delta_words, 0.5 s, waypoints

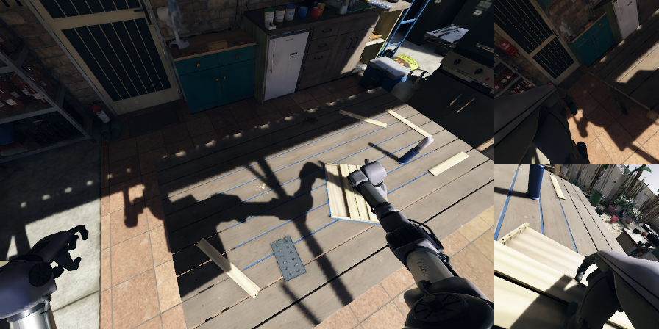R 603 821 384, -9 99 9, 95 11 -28, 21, tips 16 22 109, 23 70 110, 5 45 63, -12 43 56, -28 40 51. L -520 612 90, 0 100 0, 31 0 -95, 30, tips 15 -16 109, 24 -77 110, 5 -44 74, -11 -40 66, -27 -38 60. Base. Head -28 56. Camera 1600, 0 83 56, 100 0 0

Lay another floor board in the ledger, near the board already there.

R down 2 away 1 close 15t503521492i498481491m500500500r500499501l500500500 L close 1t500500500i500500500m500500500r500500500l500499500 B500500500 E501500
